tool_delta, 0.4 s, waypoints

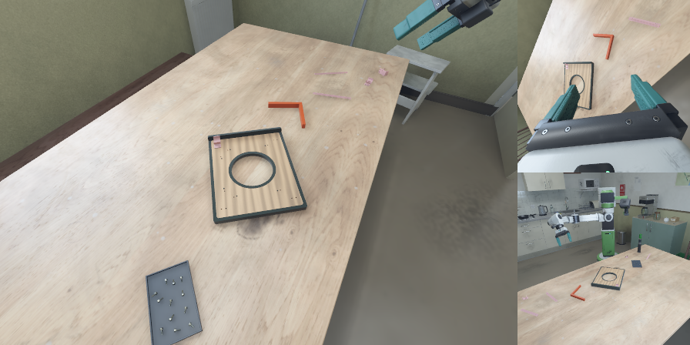R 339 212 543, -50 80 33, 85 36 39, 94. Base. Head -25 52. Camera 559, 0 79 62, 100 0 0

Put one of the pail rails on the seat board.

R407465491482463486500
